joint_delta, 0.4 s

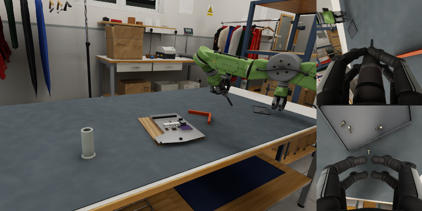R joints 9 -21 87 32 42 -124 109, 480 -269 30, -4 -1 -100, 24 -97 0, 6, tips 18 -11 131, 18 11 131, -18 11 131, -18 -11 131. L joints 20 1 89 7 98 -132 -49, 555 171 177, 9 -74 -66, -1 67 -75, 0, tips 22 4 141, 18 -10 143, -18 -9 143, -18 17 145. Torso joints 647. Base. Camera -129 990 404, 81 -50 -31, -51 -86 6

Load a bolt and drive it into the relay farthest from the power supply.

R499501491500493512503499t500500500i500500500m500500500r500500500 L500500502499500499501500t496493495i500522487m500521488r500472486 B500500500
